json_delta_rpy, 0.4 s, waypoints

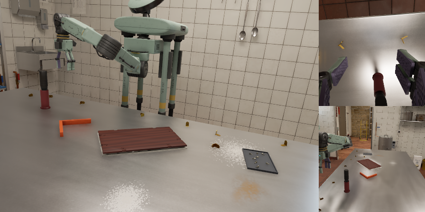R 477 -329 195, -1 1 -100, 10 99 1, 79. Base. Camera 1539 603 403, -91 -31 -29, -34 94 8

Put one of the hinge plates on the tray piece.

{"arm": {"position": {"x": 29.7, "y": -97.4, "z": -60.4}, "rotation": {"roll": -0.4, "pitch": -0.3, "yaw": -5.6}, "grip": 0.42}}
